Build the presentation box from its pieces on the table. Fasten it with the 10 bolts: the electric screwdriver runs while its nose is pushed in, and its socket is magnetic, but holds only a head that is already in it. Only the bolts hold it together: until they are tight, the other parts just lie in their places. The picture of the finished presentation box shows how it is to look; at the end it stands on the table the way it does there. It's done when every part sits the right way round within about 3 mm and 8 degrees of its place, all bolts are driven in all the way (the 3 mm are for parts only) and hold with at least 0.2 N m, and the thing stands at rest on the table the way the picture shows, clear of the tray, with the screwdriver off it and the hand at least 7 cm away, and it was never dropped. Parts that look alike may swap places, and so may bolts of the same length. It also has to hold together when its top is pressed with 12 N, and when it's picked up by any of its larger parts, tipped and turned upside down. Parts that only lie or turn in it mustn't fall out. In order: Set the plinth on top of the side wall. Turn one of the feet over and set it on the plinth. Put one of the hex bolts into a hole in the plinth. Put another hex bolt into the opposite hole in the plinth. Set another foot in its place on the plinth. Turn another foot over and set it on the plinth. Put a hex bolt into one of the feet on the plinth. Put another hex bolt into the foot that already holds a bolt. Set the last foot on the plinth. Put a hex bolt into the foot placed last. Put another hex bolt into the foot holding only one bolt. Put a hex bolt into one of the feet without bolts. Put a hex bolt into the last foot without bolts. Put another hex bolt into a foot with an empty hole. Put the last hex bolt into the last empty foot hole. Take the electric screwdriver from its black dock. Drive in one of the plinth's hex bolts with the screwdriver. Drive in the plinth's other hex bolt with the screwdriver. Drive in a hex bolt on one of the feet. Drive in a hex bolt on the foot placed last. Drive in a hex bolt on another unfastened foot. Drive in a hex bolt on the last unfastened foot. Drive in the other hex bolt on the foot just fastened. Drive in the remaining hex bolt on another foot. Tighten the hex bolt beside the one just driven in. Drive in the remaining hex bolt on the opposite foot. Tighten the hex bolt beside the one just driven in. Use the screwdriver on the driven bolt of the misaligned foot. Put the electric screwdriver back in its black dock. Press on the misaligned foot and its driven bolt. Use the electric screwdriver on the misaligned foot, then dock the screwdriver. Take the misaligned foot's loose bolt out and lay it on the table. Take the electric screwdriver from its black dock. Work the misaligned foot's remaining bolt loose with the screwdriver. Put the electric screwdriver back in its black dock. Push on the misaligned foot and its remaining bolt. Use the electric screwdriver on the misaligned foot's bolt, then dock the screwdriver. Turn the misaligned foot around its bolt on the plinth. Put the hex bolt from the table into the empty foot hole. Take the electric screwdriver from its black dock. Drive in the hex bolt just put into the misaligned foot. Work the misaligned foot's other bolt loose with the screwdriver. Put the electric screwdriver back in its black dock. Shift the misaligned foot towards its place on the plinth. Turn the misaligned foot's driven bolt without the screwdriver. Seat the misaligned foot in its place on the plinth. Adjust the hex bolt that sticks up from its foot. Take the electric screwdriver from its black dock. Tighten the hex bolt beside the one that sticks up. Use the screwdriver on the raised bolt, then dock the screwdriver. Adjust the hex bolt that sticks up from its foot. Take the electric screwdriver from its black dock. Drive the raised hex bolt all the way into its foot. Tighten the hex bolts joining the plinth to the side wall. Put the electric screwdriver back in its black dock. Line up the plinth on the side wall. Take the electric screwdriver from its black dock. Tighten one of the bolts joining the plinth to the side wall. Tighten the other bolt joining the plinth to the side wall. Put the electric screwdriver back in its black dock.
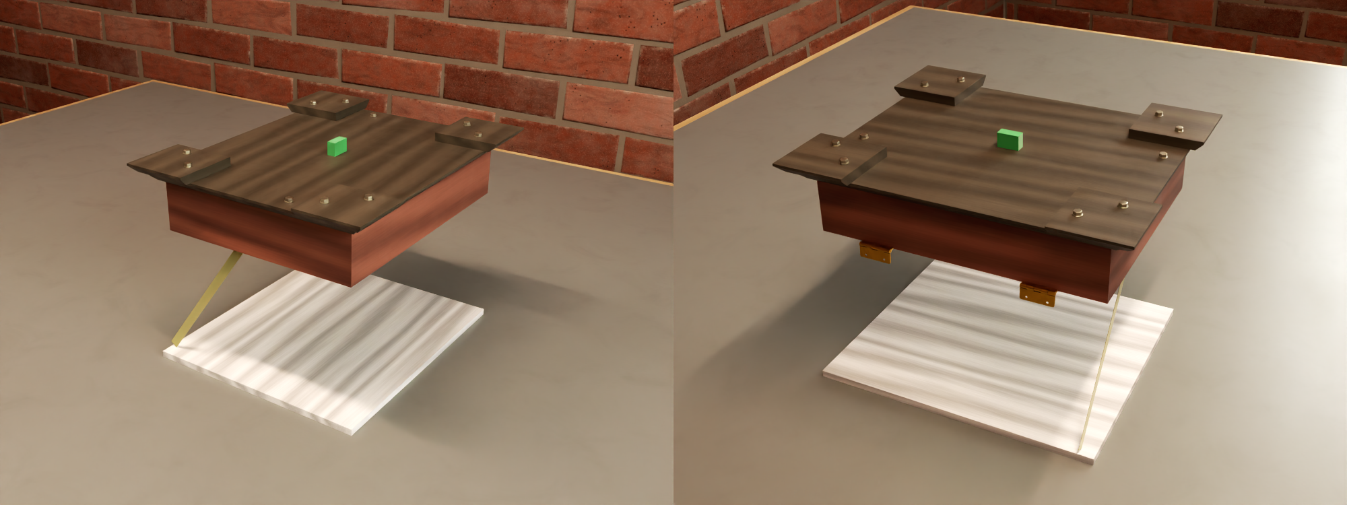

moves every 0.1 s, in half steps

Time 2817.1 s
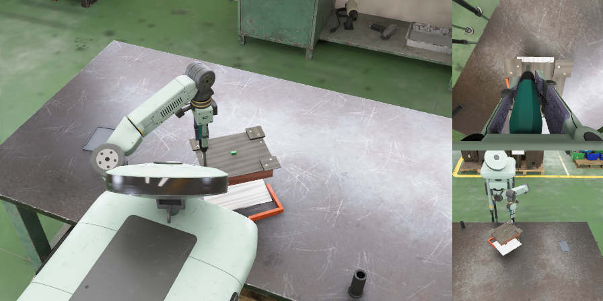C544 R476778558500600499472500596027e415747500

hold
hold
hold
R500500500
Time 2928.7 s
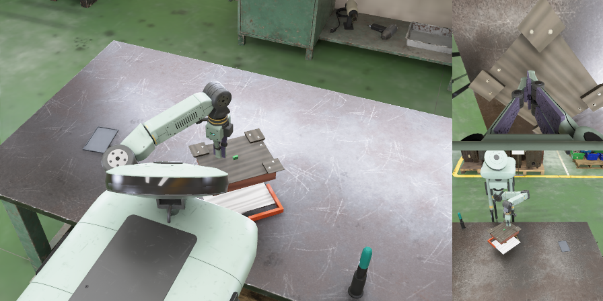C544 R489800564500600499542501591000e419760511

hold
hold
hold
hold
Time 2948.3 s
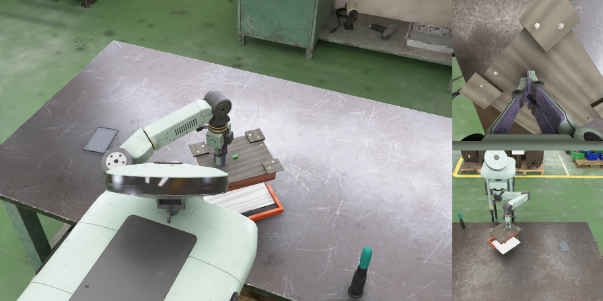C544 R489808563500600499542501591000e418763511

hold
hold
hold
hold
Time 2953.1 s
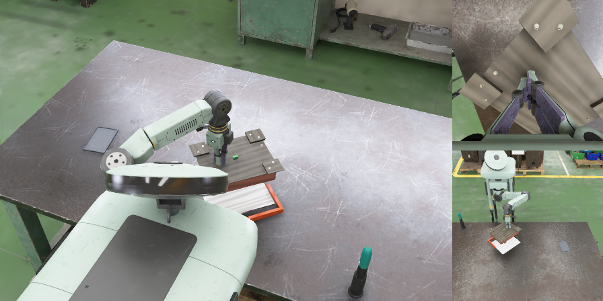C544 R489808563500600499542501591000e418763511

hold
hold
hold
hold
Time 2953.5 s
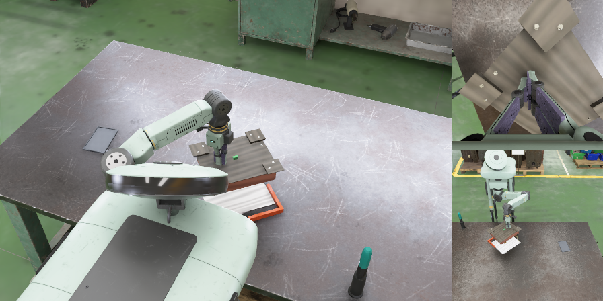C544 R489808563500600499542501591000e418763511

hold
R500504502
hold
hold
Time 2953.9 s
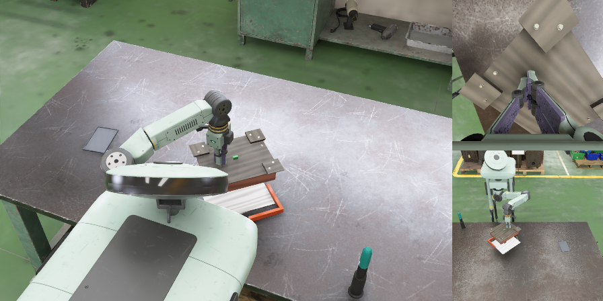C544 R489808564500600499542501591000e418763511

hold
hold
hold
hold
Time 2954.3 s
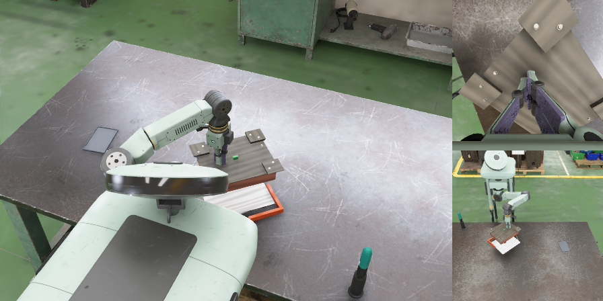C544 R489808564500600499542501591000e418763511

hold
hold
hold
hold
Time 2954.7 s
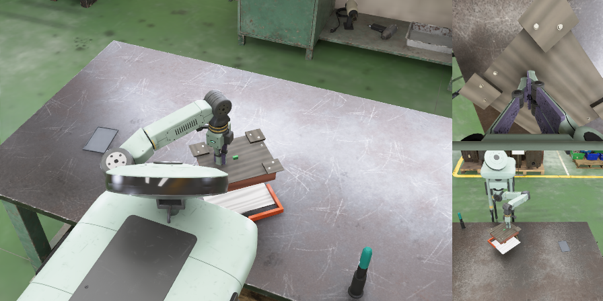C544 R489808564500600499542501591000e418763511

R500500500
R500504500
hold
hold
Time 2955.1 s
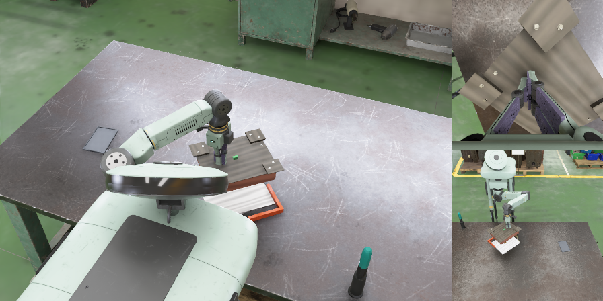C544 R489808564500600499542501591000e418763511

hold
R500500500
hold
R500504500
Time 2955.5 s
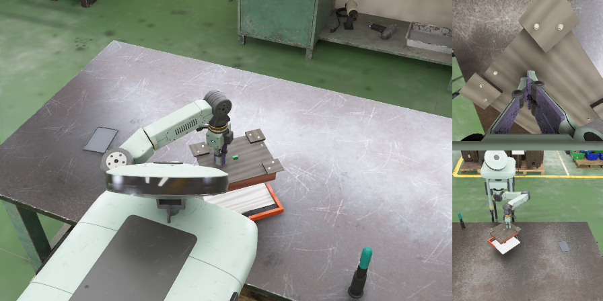C544 R489808563500600499542501591000e418763511

hold
hold
hold
hold
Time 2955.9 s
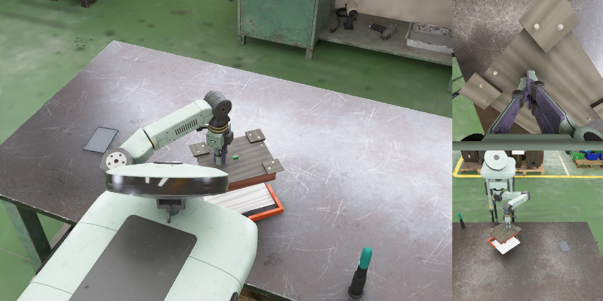C544 R489808563500600499542501591000e418763511

hold
R500500502
R500504502
R500506500
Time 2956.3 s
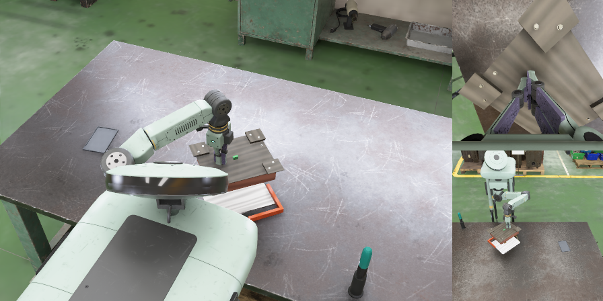C544 R489808564500600499542501591000e418763511

hold
R500508500
R500504500
hold
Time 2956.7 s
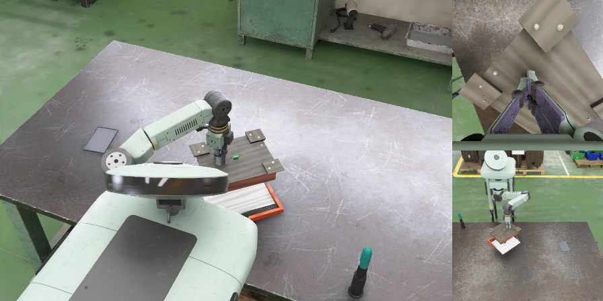C544 R489808563500600499542501591000e418763511

R500508500
R500504500
hold
R500508502
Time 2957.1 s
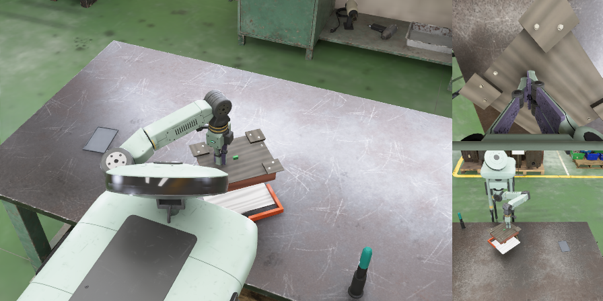C544 R489808563500600499542501591000e418763511

hold
R500504500
hold
R500508500
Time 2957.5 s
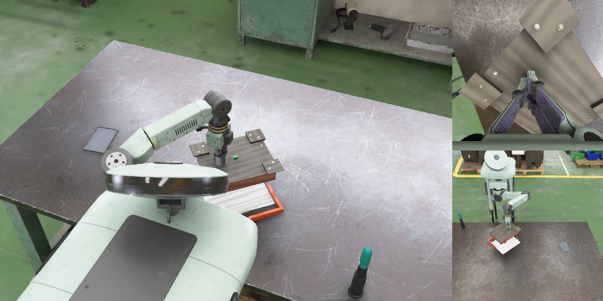C544 R489808563500600499542501591000e418763511

hold
hold
R500504502
hold
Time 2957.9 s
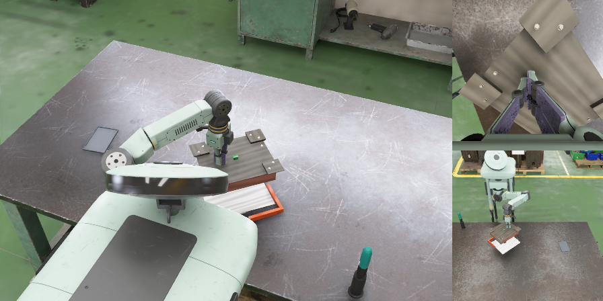C544 R489808563500600499542501591000e418763511

hold
R500508500
hold
R500504500
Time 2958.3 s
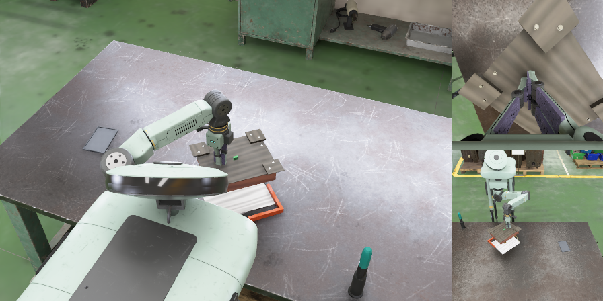C544 R489808563500600499542500591000e417763511

hold
hold
R500508500
R500504502
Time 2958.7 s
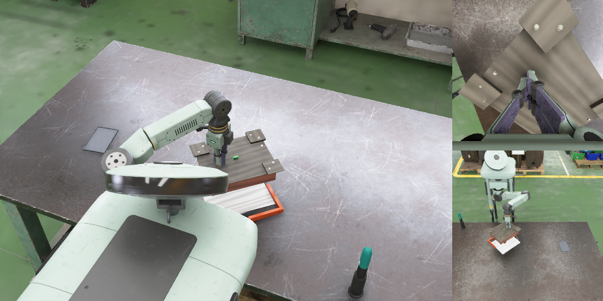C544 R489808563500600499542501591000e417763511

hold
R500508500
hold
R500504500
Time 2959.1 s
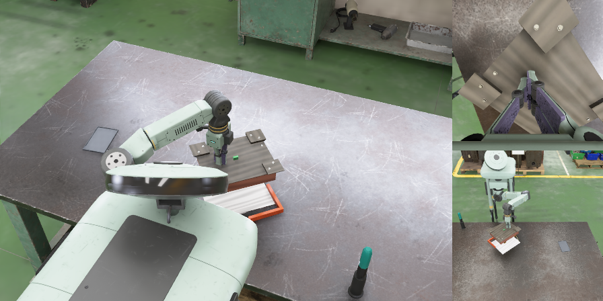C544 R489808563500600500542500591000e418763511

hold
hold
hold
R500508500
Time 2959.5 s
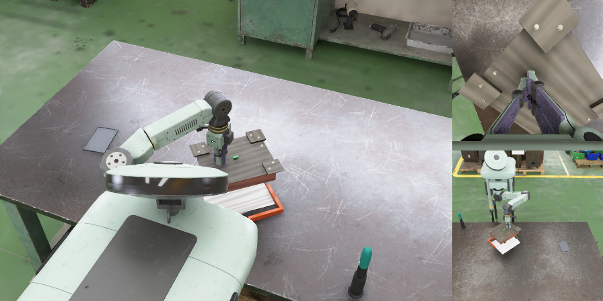C544 R489808564500600499542501591000e418763511

hold
hold
R500504500
hold
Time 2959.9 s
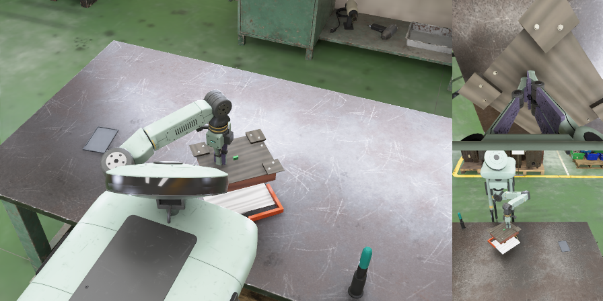C544 R489808563500600499542501591000e418763511

hold
R500508500
hold
R500504502
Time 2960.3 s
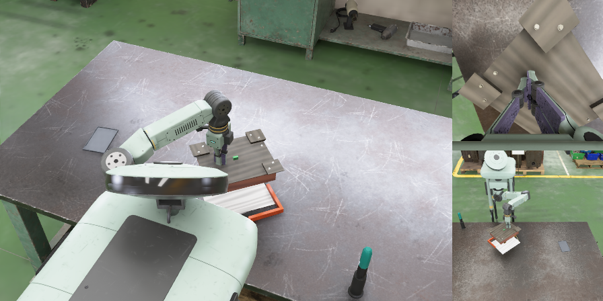C544 R489808563500600499542500591000e418763511

hold
hold
R500508500
hold
